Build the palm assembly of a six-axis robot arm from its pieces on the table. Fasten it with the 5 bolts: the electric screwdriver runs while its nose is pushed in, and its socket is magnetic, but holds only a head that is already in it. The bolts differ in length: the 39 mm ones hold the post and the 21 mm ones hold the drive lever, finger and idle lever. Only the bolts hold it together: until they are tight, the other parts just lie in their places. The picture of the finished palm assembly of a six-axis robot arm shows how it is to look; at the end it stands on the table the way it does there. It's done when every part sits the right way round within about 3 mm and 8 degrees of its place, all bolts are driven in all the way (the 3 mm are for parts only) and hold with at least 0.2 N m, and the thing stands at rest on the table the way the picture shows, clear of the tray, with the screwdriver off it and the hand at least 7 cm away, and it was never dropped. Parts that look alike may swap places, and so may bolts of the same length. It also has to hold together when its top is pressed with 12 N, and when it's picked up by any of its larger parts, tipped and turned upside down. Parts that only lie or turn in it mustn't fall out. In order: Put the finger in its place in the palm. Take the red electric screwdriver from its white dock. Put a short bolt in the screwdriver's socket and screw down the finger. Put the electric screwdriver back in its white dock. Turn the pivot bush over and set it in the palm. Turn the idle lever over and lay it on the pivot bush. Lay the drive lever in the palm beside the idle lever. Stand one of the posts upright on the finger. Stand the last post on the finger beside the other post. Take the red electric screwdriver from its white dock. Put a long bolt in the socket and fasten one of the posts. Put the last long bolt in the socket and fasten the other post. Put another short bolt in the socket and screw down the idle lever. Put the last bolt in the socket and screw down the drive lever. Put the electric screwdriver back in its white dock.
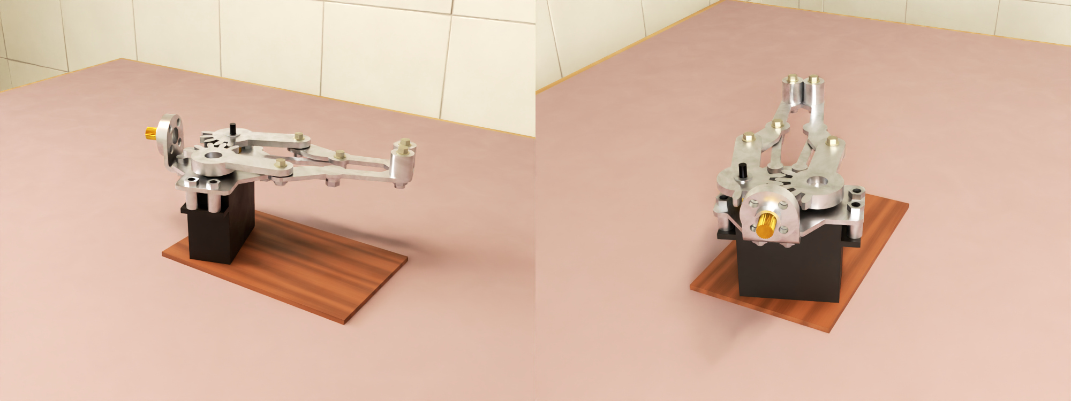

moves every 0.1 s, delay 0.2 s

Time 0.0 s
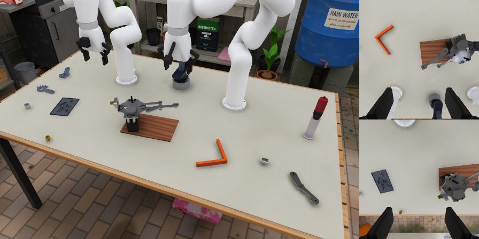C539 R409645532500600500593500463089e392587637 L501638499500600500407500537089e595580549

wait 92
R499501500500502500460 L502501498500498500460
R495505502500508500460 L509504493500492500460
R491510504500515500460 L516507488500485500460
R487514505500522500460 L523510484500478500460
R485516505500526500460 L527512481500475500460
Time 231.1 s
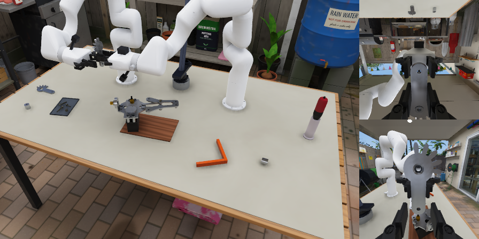C539 R408644532593500463463500407043e411578606 L418636528407500536464499407027e555580545

R474501510
R486500506
R495500503
hold
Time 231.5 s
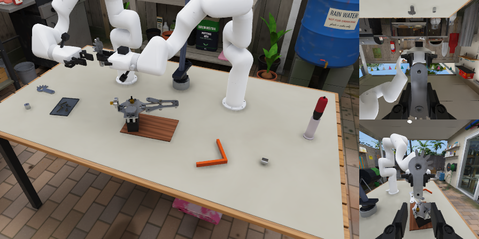C539 R398644536593500463463500407043e407580600 L418636528407500536464499407027e555580545

hold
hold
hold
hold
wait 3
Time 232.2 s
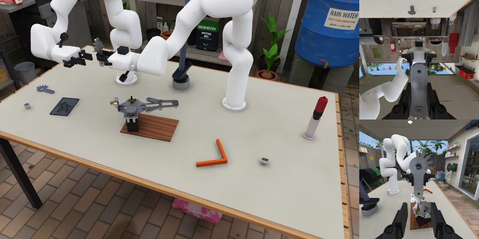C539 R397644536593500463463500407043e407580599 L418636528407500536464499407027e554580545

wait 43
R500500500500500500504
R494504503501500503500 L504504499500500495500
R485510507503500507500 L509509498500499488500
R473518513505500512500e498502494 L514514497499498481500
R465526518507500517496 L517520497498498476500
R460528521508500520500 L519522495498498473500
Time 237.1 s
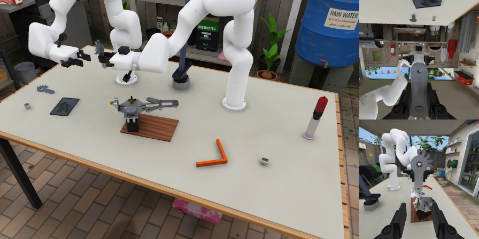C539 R391649539593511464463500407047e406580598 L421640528407515535466505406027e558579547

R458528521509500521500 L522523494498497471500
R460528521509500521500 L523522495498496471500
R461528522508500521500 L522521496497495472500
R461527523508500521500 L522521496496494472500
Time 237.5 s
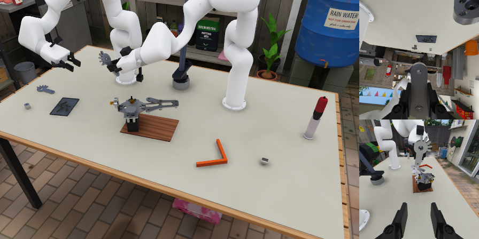C539 R373661548585541466463500407044e405581597 L431649525420552530474515405027e563578549

R462527522509500521500 L522521496496493472500
R461528522509500521500e502500499 L523521495496493472500
R460529522509500521500 L523521494496493473500
R460530522509500521500 L523521493495492474500
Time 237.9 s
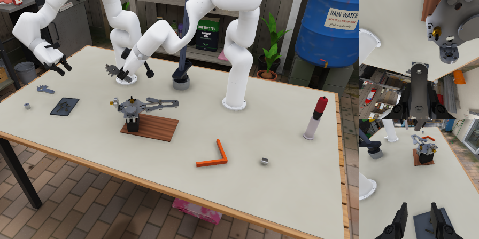C539 R356673558568568473463500407044e405581597 L440659524446582519491517402027e565578550

R459530523509500521500 L524522493493492473500
R460529522508500521500 L523521493492492473500
R461527521508500521500 L522520493493492475500
R460526521509500521500 L518521496495493481500
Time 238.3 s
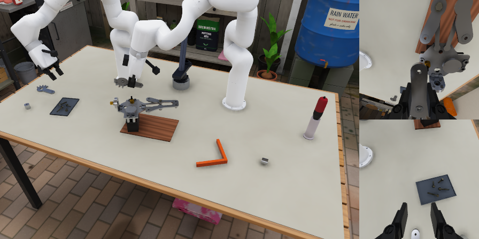C539 R339686568544588483463500407044e404581595 L450668521480598506509508401027e560579548

R461526521509500521500e500503488 L512523498497496488500
R462527521508501521500 L506519500498498493500
R467526519507501520500 L502511500
R476520515506500515500 L499504500
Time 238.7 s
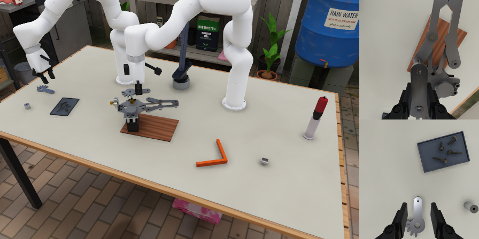C539 R321697577516599494462501407044e403583590 L456677519500600500517500401027e553581546

R486511508504500509500
R493505503502500505500
hold
R500501500
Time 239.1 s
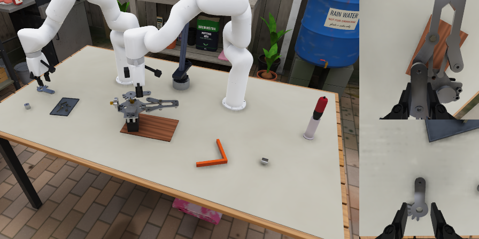C539 R314703582501600500462501408044e402585586 L456678519500600500517500401027e552581546

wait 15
L500500500
L500502500
L500504500
L501505500
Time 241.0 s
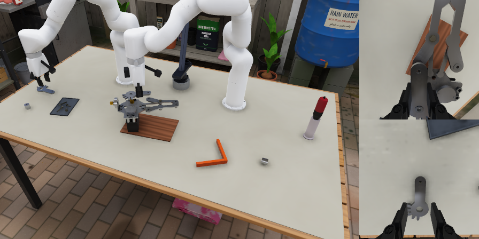C539 R314703582500600500462500408044e402585586 L456678519500600500517500401027e552581546

L501505500499500501500
L500505500
L500504501
L500503501
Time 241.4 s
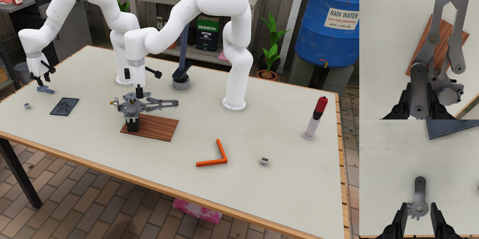C539 R314703582500600500462500408044e402585586 L456680519500600499517499401027e552581546

L500503500
L500503500
L500503500
L500503500
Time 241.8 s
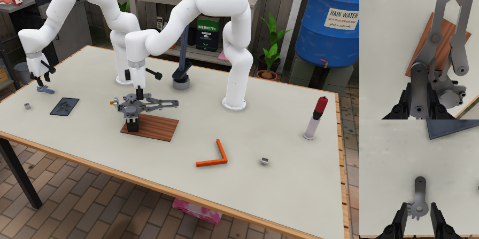C539 R314703582500600500462500408044e402585586 L456682520500600499517499401027e552581546

L500500500
hold
hold
hold
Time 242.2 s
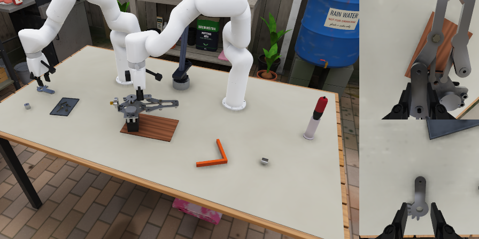C539 R314703582500600500462500408044e402585586 L456682520500600499517499401027e552581546

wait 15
L500501500
L500502500
L500503500
L500503500
L500503500
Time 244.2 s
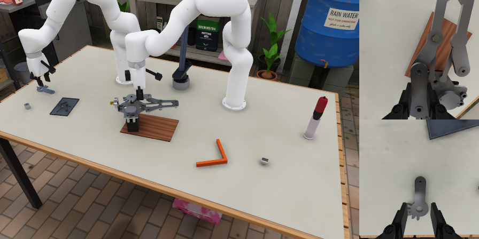C539 R314703582500600500462500408044e402585586 L456683520500600499517499401027e551581546

L500503500
L500502500
L500502500
L500503500
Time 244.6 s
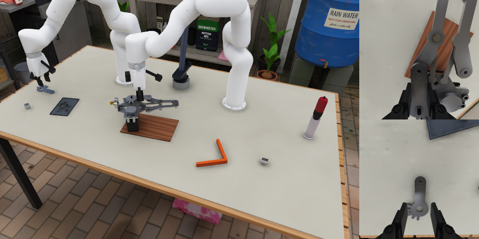C539 R314703582500600500462500408044e402585586 L456684520500600499517499401027e551581546

L500504500
L500503500
L500502500
L500503500
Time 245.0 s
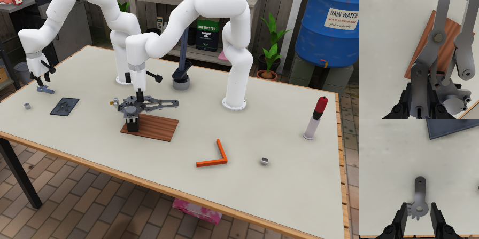C539 R314703582500600500462500408044e402585586 L456685520499600499517499401027e551582546

L500500500
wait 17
L500500500500500500515
L500500500500500500511
hold
hold
hold
hold
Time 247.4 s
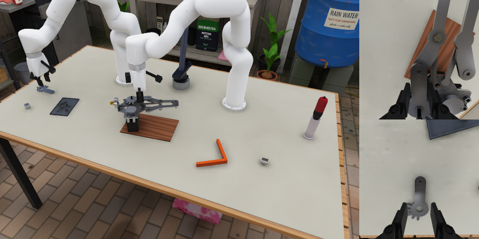C539 R314703582500600500462500408044e402585586 L456685520499600499517499401038e550582546

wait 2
L500497500
L500493499
L500485499
L500476499
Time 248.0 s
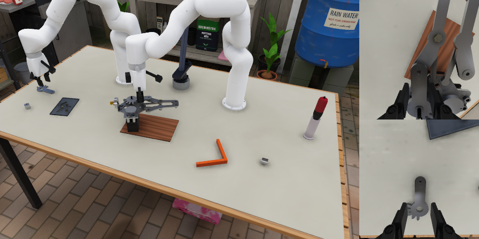C539 R314703582500600500462500408044e402585586 L456684520499600499517499401038e551581546

L499473499
L500480500
L501490501
hold
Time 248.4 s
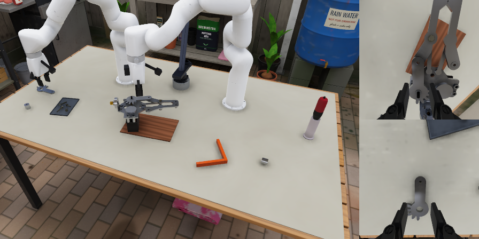C539 R314703582500600500462500408044e402585586 L456674519499600499517499401038e554580547

L500499500
hold
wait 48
R500503500
R500508500
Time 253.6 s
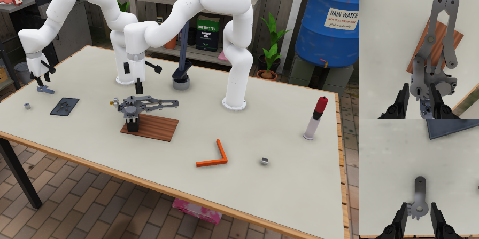C539 R314703582500600500462500408044e402585586 L456673519499600499517499401038e555580547

R499515500500501500500
R498521499500502500500
R499522498
R500517499
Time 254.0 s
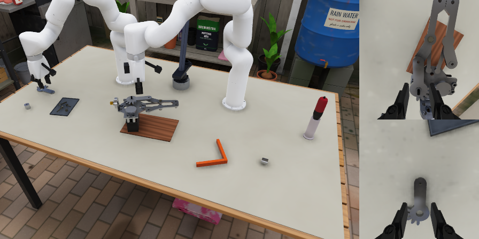C539 R313709582501600500461501408044e399588583 L456673519499600499517499401038e555580547

R500510500
R500505501
R500503500
hold
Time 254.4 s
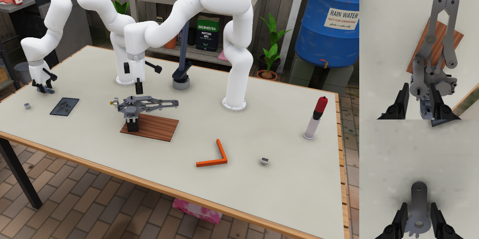C539 R313714582501600500460501408044e396590580 L456673519499600499517499401038e555580547

hold
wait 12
R500500500500500500460
R500500500500500500460
R500500500500500500460
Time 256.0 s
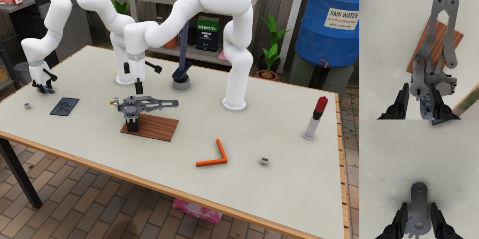C539 R313715582501600500460501408044e396590580 L456673519499600499517499401038e555580547

R500500500500500500461
hold
hold
hold
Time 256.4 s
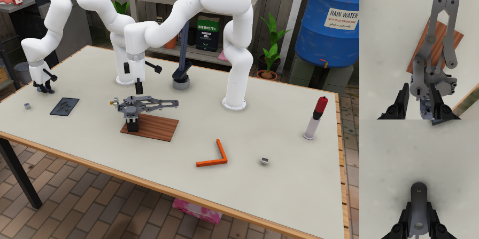C539 R313715582501600500460500408027e396590580 L456673519499600499517499401038e555580547

hold
hold
hold
hold
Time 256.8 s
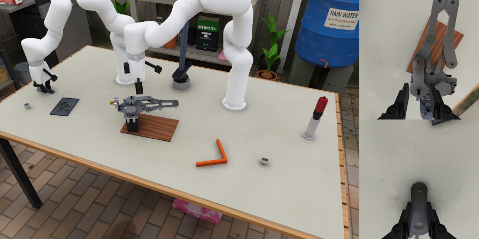C539 R313715582501600500460501408027e396590580 L456673519499600499517499401038e555580547

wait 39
R500495500
R499488501
R499480501
R500476499
R501480499e510493507
R500489500
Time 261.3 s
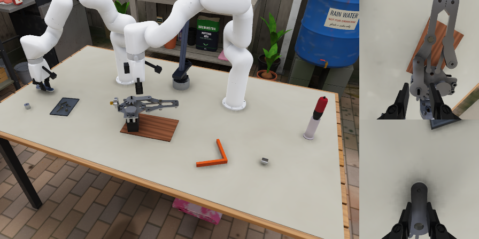C539 R313709582500600500460500408027e399587584 L456673519500600499517499401038e555580547

R501497500
hold
hold
hold
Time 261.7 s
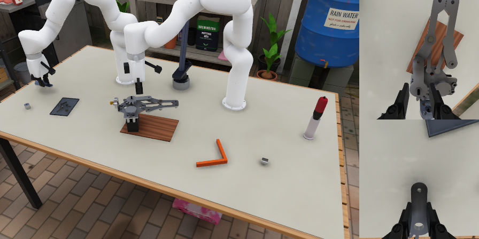C539 R313704582501600500460501408027e401586585 L456673519499600499517499401038e555580547

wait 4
Re498498507
Re495496514
Re495495517
R500499500499500500500e496496515
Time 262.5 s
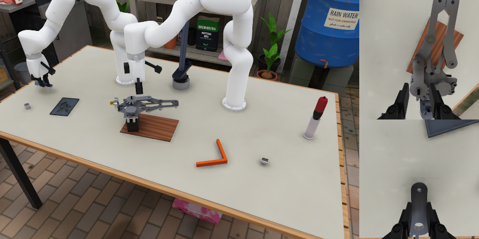C539 R313704582501600501460501408027e400585588 L456673519499600499517499401038e555580547

hold
hold
hold
hold
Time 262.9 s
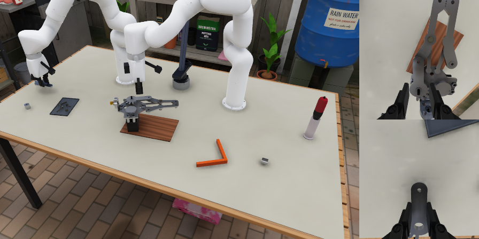C539 R313704582501600500460500408027e399584592 L456673519499600499517499401038e555580547

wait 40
R501495499 L504500498500501500504
R505484497 L514500493500502499500
R510471494500499500500 L525500486499503498500
R514461493501498500500 L536500481499504498500
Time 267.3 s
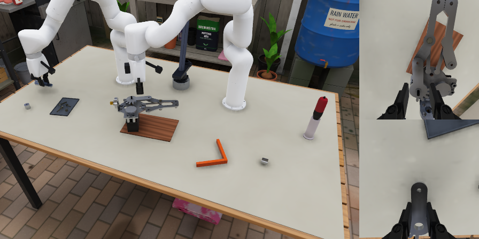C539 R314701581501600500460500408027e401583594 L459673518500600499515499401042e556580547

R516456492501497499500 L542500479499505497500
R516451491500497499500 L546500476499506497500
R515448492500497499500 L546500478499506497500
R515448491500497500500 L543500476499505497500
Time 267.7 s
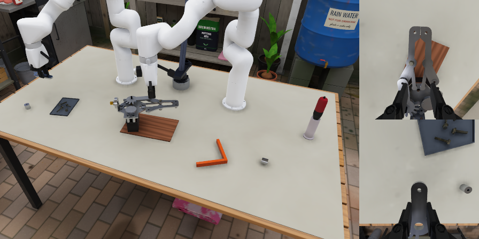C539 R321683577500600500464500407027e411578612 L476673509504600497507497400042e567577550

R515451491501497499500 L541500477499505496500
R515451491501497499500 L543500476499506496500
R519454489500497499500 L543499475499506497500
R524462485 L544500476499506496500
